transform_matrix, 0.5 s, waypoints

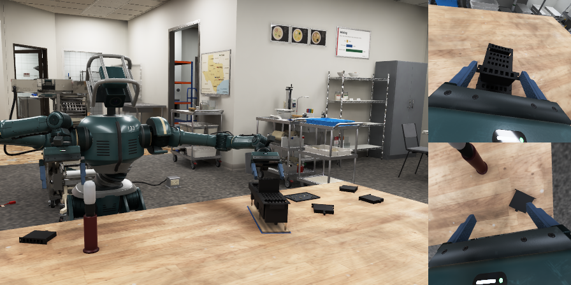R 444 -269 182, 26 0 -97, 0 -100 0, 110. L 610 451 171, 78 -37 -51, -42 -91 1, 93. Base. Camera 1757 -453 502, -86 49 -14, 49 87 2
right matrix: 0.966 0.004 0.258 0.444 0.004 -1.000 0.001 -0.269 0.258 0.000 -0.966 0.182; gripper: 0.110
left matrix: 0.466 -0.419 0.779 0.610 -0.205 -0.908 -0.366 0.451 0.861 0.011 -0.509 0.171; gripper: 0.093
base: 0.000 0.000 0.000

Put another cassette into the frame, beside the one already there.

left matrix: 0.470 -0.419 0.777 0.609 -0.205 -0.908 -0.366 0.452 0.859 0.013 -0.513 0.163; gripper: 0.080
